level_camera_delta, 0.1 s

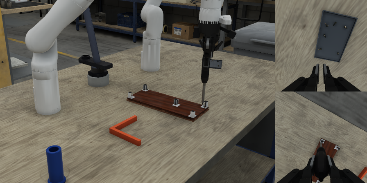R 260 364 1197, 1 100 0, -21 0 -98, 28. L 388 494 1729, -4 98 -17, 100 3 -6, 10. Camera 571, 0 38 92, 100 -1 0

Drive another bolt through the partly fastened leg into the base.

R500499500500500500472 L511511534511471500500
